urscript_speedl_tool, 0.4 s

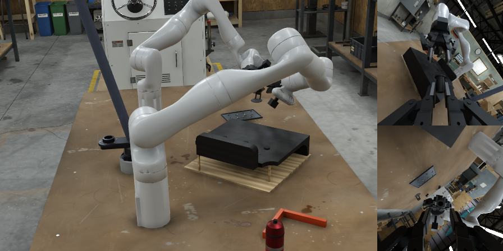R 258 617 1820, -43 39 81, -78 -61 -13, 38. L 220 647 1913, -4 7 -100, -69 -73 -2, 16. Camera 814, -2 38 92, 100 4 0

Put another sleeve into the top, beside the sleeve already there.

speedl(in_tool([0.001, 0.002, 0.011, 0.00, 0.00, 0.00]), a=5) # right
rq_move(141) # right
speedl(in_tool([-0.001, -0.001, 0.006, 0.00, 0.00, 0.00]), a=5) # left
rq_move(254) # left
